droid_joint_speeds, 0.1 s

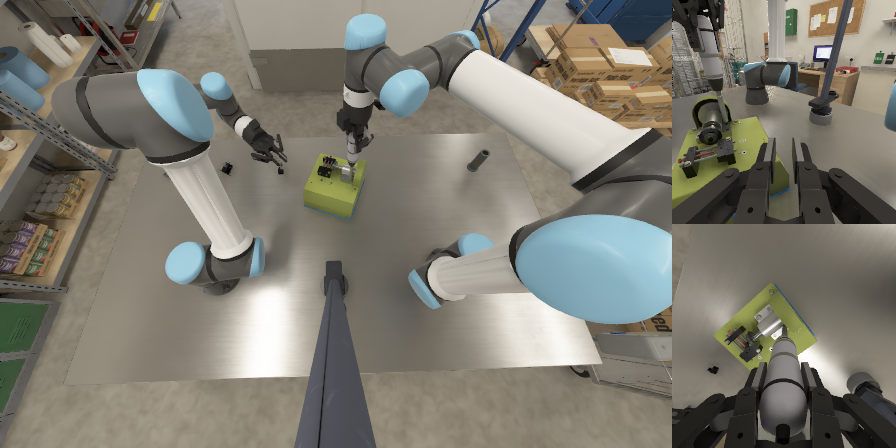R joints 31 -5 100 95 90 -90, 384 -73 313, 0 0 -100, -86 -50 0, 34. L joints -7 24 99 43 52 5, 420 180 204, -70 -70 -13, -70 71 0, 17. Camera -102 -2 840, 39 -1 -92, -3 -100 0

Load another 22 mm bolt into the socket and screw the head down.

[0.00, 0.00, 0.05, 0.05, 0.00, 0.00, 0.71, 0.00, 0.00, 0.00, 0.00, 0.00, 0.00, 0.81]
